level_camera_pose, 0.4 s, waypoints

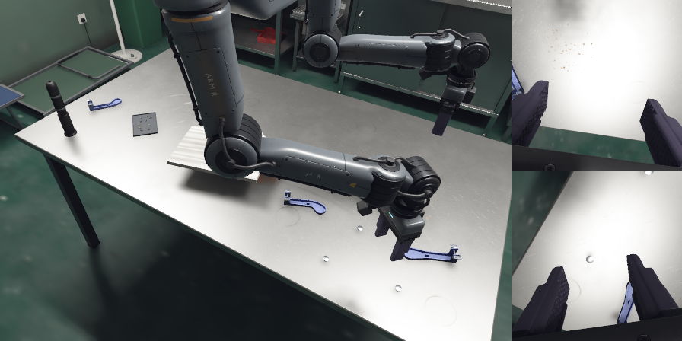R 317 708 521, 0 100 0, -26 0 97, 60. L 531 604 864, 0 100 0, 52 0 85, 94. Base. Camera 900, 1 68 74, 100 -1 0
R579677380500600500474500597060 L633651466500600500552500585094 B500500500

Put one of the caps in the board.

R564689391500600500437500577060
